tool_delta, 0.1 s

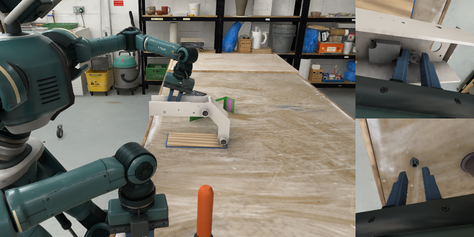R -75 492 465, 0 100 0, 98 0 18, 26. L -21 412 1112, -27 96 9, -96 -27 3, 19. Base. Camera 560, 0 39 92, 100 0 0

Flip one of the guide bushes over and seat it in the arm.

R500501500 L500499502507502500481 B500500500
